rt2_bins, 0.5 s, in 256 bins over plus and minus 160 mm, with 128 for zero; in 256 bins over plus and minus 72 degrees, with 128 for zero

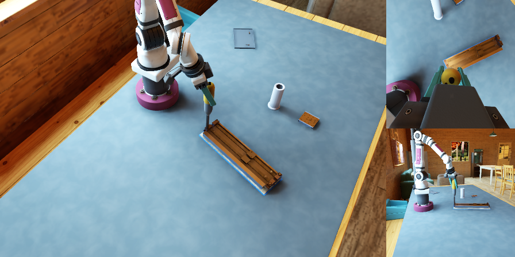R 272 -49 191, 28 26 -92, 68 -73 0, 34. Camera 606 -670 946, -33 51 -80, 84 55 0

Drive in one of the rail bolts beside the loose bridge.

0 128 128 128 128 128 128 177
